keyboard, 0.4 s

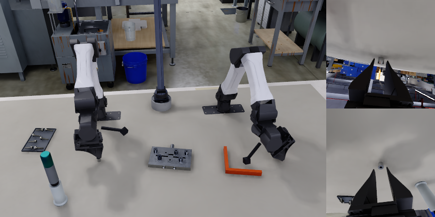R -261 807 838, -18 98 -5, 32 0 -95, 31. L 447 830 835, 75 65 8, -11 1 99, 31. Camera 847, -1 58 81, 100 1 0

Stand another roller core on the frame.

R> f1 s2
